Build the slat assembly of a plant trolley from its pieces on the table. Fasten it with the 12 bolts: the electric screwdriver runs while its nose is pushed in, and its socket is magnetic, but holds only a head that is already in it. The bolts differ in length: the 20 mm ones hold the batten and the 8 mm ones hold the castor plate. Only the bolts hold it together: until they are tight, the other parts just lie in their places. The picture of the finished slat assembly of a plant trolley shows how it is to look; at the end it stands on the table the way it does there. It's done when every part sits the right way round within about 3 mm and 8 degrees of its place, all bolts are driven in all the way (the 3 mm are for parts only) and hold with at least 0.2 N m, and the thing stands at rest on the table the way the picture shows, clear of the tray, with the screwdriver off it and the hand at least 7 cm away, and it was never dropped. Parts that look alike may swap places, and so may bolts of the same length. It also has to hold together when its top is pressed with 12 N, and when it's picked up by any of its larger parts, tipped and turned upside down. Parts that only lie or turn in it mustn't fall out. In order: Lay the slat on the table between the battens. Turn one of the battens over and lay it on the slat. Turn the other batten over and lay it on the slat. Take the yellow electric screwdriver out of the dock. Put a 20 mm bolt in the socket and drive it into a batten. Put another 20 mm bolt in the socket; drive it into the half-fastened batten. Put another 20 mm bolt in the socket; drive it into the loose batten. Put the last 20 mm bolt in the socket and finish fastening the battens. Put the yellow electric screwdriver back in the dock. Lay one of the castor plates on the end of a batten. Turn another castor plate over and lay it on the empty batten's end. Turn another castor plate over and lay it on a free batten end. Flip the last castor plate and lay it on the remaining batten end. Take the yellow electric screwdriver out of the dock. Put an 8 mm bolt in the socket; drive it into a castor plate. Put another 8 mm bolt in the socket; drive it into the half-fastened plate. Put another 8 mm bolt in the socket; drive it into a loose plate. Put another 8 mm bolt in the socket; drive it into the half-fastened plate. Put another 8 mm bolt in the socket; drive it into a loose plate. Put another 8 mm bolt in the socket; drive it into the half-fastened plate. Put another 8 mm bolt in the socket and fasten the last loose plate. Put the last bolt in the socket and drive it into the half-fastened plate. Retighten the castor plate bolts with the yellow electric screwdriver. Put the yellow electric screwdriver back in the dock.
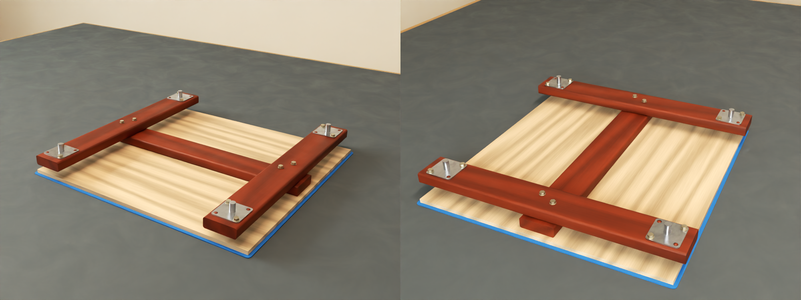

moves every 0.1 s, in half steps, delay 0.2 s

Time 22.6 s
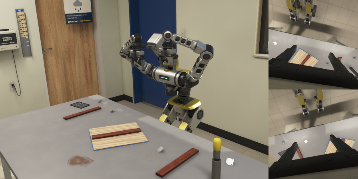C517 R499611747500600500561500420110e476589807 L548602694500600500561500420110e613580698

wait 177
R500496500 L500496500
R500484500e500484500 L500484500e500484500
R500470500e500468500 L500470500e500468500
R500456500e498454501 L500458500e502454499
R500448500e498446501 L500448500e502446499
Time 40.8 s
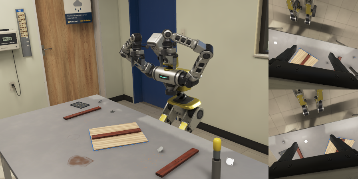C517 R499608747500600500561500421110e477588807 L548600694500600500561500420110e613578698

R500440500e497438500 L500438500e502436499
R500436500e494432499 L500434500e502430496
R500434500e492428499 L500434500e505426494
R502438499e487428499 L500440500e507424490
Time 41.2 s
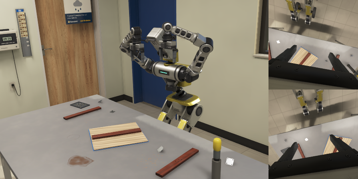C517 R499597748500600500561500420110e477578807 L548588694500600500561500420110e612568698

R502446499e482434499 L500446500e509426486
R500456500e479442498 L498458501e513434483
R500470500e476456498 L498472501e511446482
R500486500e479472498 L500486500e513464483
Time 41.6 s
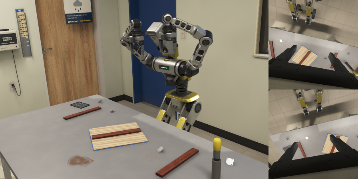C517 R499584747500600500561500420110e479566808 L548576694500600500561500420110e611557700

hold
hold
hold
hold
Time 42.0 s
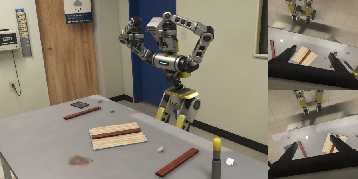C517 R499582748500600500561500421110e477560807 L548573694500600500561500420110e613550698

hold
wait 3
L502500496500496500500
L509500489500490503500
L519500481500484503500
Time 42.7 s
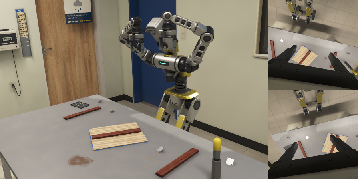C517 R499581748500600500561500420110e477560807 L548573694500600500561500420110e613550698

L528502474499476506500
L535504467500468507500e543510501
L543508461501460509500
L550512456501454509500e553524501
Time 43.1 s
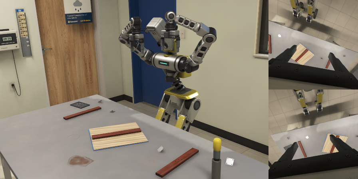C517 R499581748500600500561500420110e477560807 L552573690497600500571502430110e616552697

L556520452504450509500
L561526451508446511500e559540499
L561534451511444512500
L559544455514442512500e558554495
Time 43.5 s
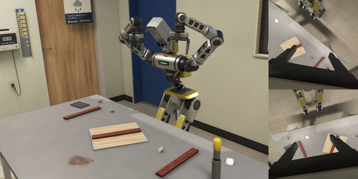C517 R499582748500600500561500420110e476560807 L563577680490599500591510459110e628557697

L553556457517442510500
L543564461520444510500e548568488
L532572466523446508500
L518578474525450507500
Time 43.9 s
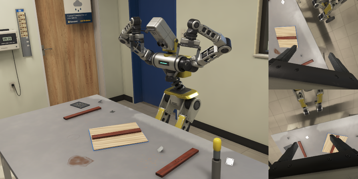C517 R499581748500600500561500420110e477560807 L575587670480598505598520502110e640569695

L503584483525454504500e517580473
L486584491526458501500e505578469
L472580498526464498500e493574466
L458574506525468497500e480570463
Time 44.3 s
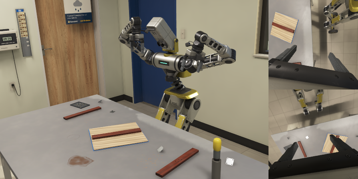C517 R499581748500600500561500420110e476560807 L578604665471595514589521540110e647586691

L447568516521472495500e470562462
L439560522517478493500
L436550527515482489500
L435542533511484487500e447534462
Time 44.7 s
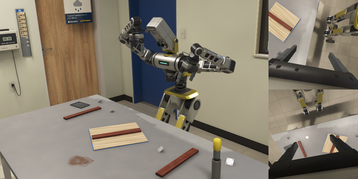C517 R499582748500600500561500420110e477560807 L568620667470592523578510562110e643601683

Re497498500 L436534534506486488500e449518468
L438528537502488489500
L438520540499488488500e442506471
Re500498500 L444514536496490488500e448492476
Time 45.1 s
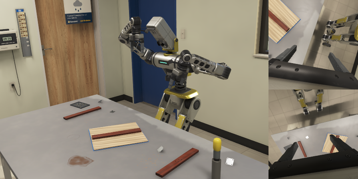C517 R499582748500600500561500420110e476559807 L556628674475593527571499570110e634609676

L460514529496492491500
L466510527494494492500e462492485
Re502500499 L470508524494494495500
L478506521494494495500e475488493
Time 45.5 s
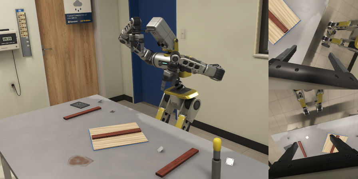C517 R499581748500600500561500420110e476560807 L545632681481595523566495575110e622609670

Re504506499 L485506513495496496500
L489500508496498498500e490484497
Re503508498 L496504505
Le501488502
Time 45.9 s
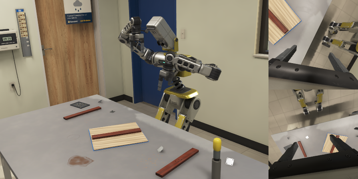C517 R499582748500600500561500420110e476559807 L540633685484597518563496578110e616608668

Re506508498
Le503492500
Re502504499 L500500500
Le501492502
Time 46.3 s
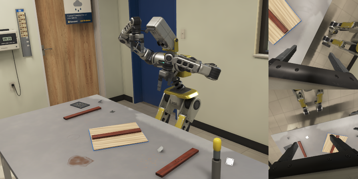C517 R499582748500600500561500420110e476559807 L540633686484597518563496578110e615607668

hold
hold
hold
hold
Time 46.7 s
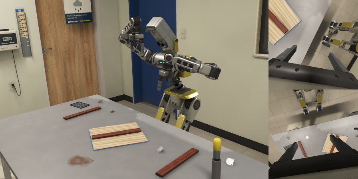C517 R499581748500600500561500420110e476560807 L540633685484597518563496578110e615606668

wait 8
L498500501 B504500496
R495500506500502500500 L491500504500502500500 B515500484
R486502515500506500500 L473502507500506500500 B531499468
R478502524500512500500 L455502510500510497500 B544498455
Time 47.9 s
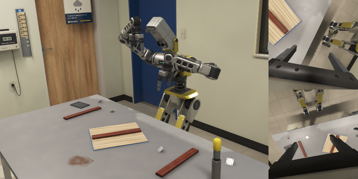C517 R498581748500600500560500420110e476560807 L538633685484597518564496577110e614606668

R480502527502512499500 L455502513500512497500 B549498451
R491500519 L473500510500508500500 B543498456
R504498502 L501500502498500501500 B530499469
R512498486500494500500 L526498491498494501500
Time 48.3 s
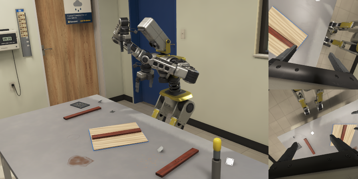C517 R475582753500600500543500410110e463560814 L502633684489597521578495563110e578606654

R516498474498490501500 L541498482501490502500
R516498471498490501500 L541498482501488502500
R508500480500492500500 L525500487
R499502491 L508500494
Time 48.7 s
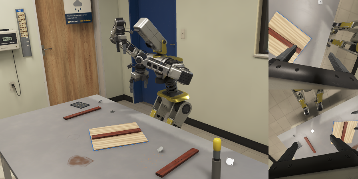C517 R471582751500600500542500409110e459560813 L498633681489597521578496563110e568606649

hold
hold
R502500499
hold
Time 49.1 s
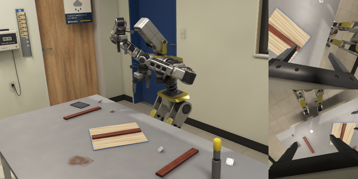C517 R472581748500600500546500411110e460560811 L502633680488597520576496565110e573607650

hold
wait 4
L498504497500498500500
L491510491500492497500
L480520480498482494493
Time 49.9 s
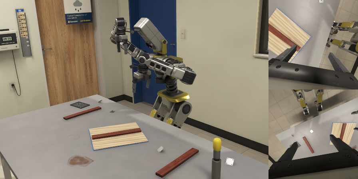C517 R472581748500600500546500411110e460560810 L501633680488597520576496565110e572606650

L465530466497472492500
L454540457497462490493
L448546452496456488500
L445550448496454488494
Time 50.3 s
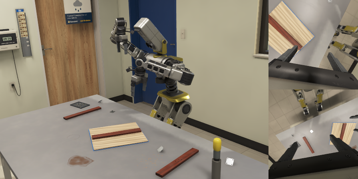C517 R472581748500600500546500411110e460560810 L496638675489598517564493577096e569607649

L445550448495452489500
L445552448493452490494
L444552447493454490500
L446552446493454490493
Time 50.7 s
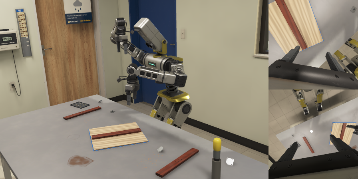C517 R472581748500600500546500411110e460560810 L485648664494599512534491594084e559610650

L444552444493452493500
L447550447491454494495
L450546452491458494500
L459536461492466496500
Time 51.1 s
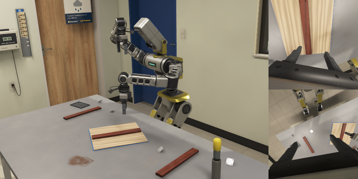C517 R472581748500600500546500411110e460560810 L473659652498600506500494600072e547613652

L474524472494476499500
L487514485497486500500
hold
L497500500498500501503
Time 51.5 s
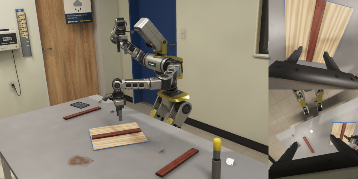C517 R472582748500600500546500411110e460560810 L466666645500600501477499597072e537615655

L500500500498500501500
L502500499500500500495
hold
hold
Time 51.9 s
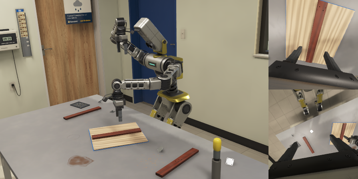C517 R472581748500600500546500411110e460560810 L465667645500600500476500597073e537615656

hold
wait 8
L497506500500500500503
L494516499
L489536498500500500489
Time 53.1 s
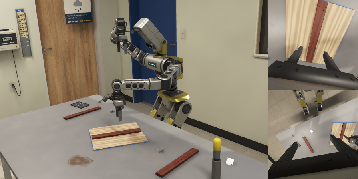C517 R472582748500600500546500411110e460560810 L466667644500600501477499597070e537615656

L483558497
L479574495500500500495
L479576495
L483566497498498501500
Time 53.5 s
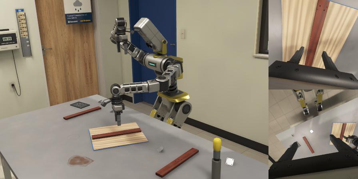C517 R472581748500600500546500411110e460560810 L463676644500600501476499597057e534618657

L490550500
L496536501
L499528498
L499518498
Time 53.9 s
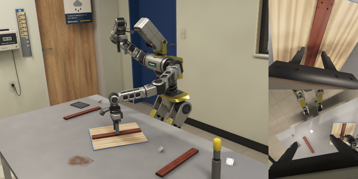C517 R472581748500600500546500411110e460560810 L460689644500600500475500597057e529624661

L500508500
hold
L500500500
L500500500500500500460
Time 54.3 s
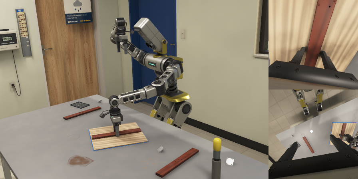C517 R472582748500600500546500411110e460560810 L460692643500600500476500597057e529626662

L500500500500500500460
L500500500500500500460
L500500500500500500490
L500500500500500500490
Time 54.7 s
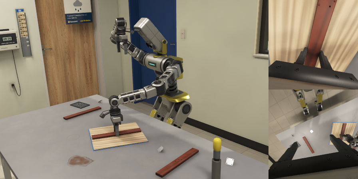C517 R472581748500600500546500411110e460560810 L460692643500600500476500597040e529626662

L500500500500500500490
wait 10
L500498500
L500488500
L500476500
L501464502
L502456503
L507460507500498500500
L515466511500494500500
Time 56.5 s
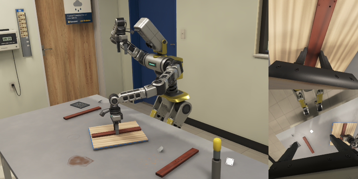C517 R472581748500600500546500411110e460560810 L460688643500600500476500597040e529624661

L529476519500490500500
L540482528501484502500
L554492540502480499500e560492474
L564498547502476499500
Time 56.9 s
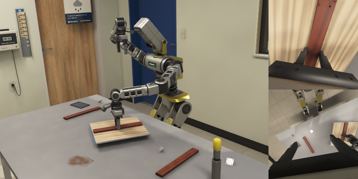C517 R472582748500600500546500411110e460560810 L463682646500600500471500596040e534621658

L568500552502474499500
L568500552502474499500
L566500553502476499500
L562504549500476500500
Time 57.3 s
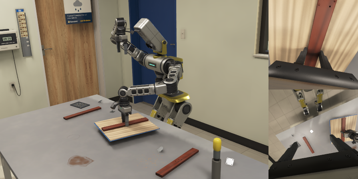C517 R472581748500600500546500411110e460561810 L476681655500600500455500589040e548621652

L546518536500482500500
L529532523502490499500
L513538511502496499500
L504538502
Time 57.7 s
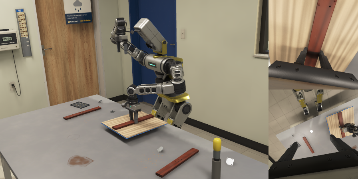C517 R472581748500600500546500411110e460561810 L488683665499600500441500581040e559621651

L499528498
L498516501
L498506501
L500504500
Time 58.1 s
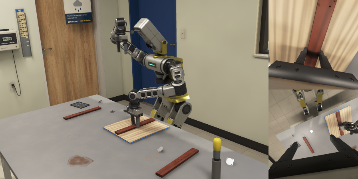C517 R472582748500600500546500411110e460561810 L490691666500600501439500579040e560624651

L500504500
hold
hold
hold
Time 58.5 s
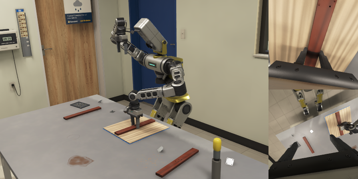C517 R472582748500600500546500411110e460561810 L490692666500600500439500579040e559624651

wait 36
L500506500502500499518
hold
hold
hold
L501498502
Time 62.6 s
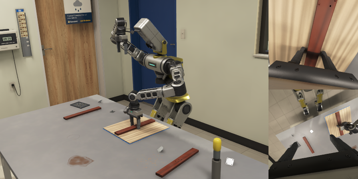C517 R472582748500600500546500411110e460561810 L490693666500600500439500579058e559624651

L503488500
L502474499
L502458499
L503452500
L503458500
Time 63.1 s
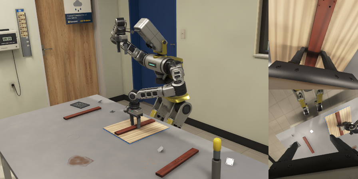C517 R472581748500600500546500411110e460561810 L490690666500600500439500579058e560623651

L502472499
L500488500
L500498500500500500500
hold
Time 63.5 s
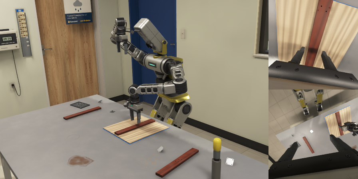C517 R472581748500600500546500411110e460561810 L490682666500600501439500579058e561621650

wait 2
B501500502
R502500496500498500500 L508500497500498500500 B505500512
R505500484500494500500 L522500489500494500500 B511500528
R512500469500490500500 L541502478500490500500 B519501545
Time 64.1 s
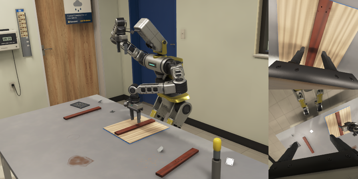C517 R472581748500600500546500411110e460561810 L490681666500600501439500579058e561621650

R517502463500488500500 L551502475500488500500 B525501558
R518502467500488500500 L550500481501488502500 B528502565
R514500478500490500500 L540500491501490502500 B528502568
R509500489500494500500 L526500496500494500500 B527502565
